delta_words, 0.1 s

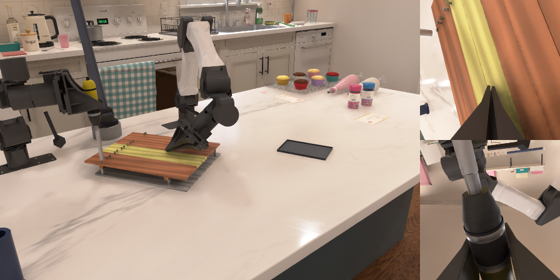R -294 248 886, 95 -4 30, -30 5 95, 32. L -128 395 936, -72 62 -30, 57 78 24, 2. Camera 1209, -1 37 93, 100 3 0

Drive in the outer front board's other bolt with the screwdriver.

R right 1 up 16 near 2 tipnear 3 tipright 2 close 10 L right 0 tipaway 0
